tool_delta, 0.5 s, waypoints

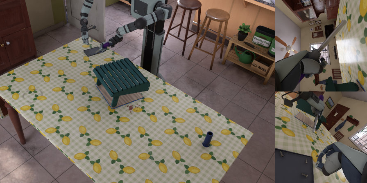R -338 1371 2007, 18 96 -24, -1 -24 -97, 0, tips 15 35 90, 16 45 91, 5 38 53, -8 37 47. L -195 1295 1795, -19 52 -83, 88 46 8, 0, tips 29 -52 87, 16 -30 59, 5 -29 58, -8 -26 54. Base. Camera 1449, 5 69 73, 100 -7 0

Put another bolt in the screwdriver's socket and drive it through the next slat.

R496496504486505530501t502514491i503485489m500500500r500499501 L584516495478526476500t499498499i501492489m499491491r499491489 B500500500
